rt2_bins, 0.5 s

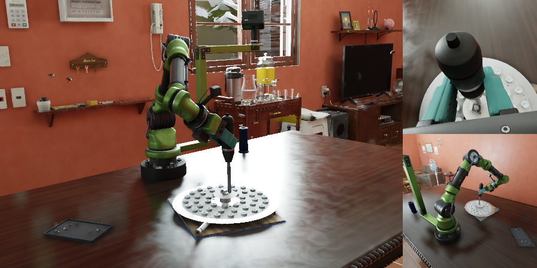R 403 -38 960, -5 79 -61, 100 7 2, 37. Camera 1256 -786 1228, -77 60 -21, 62 79 -3

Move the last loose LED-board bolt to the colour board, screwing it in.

0 132 129 128 128 128 128 255
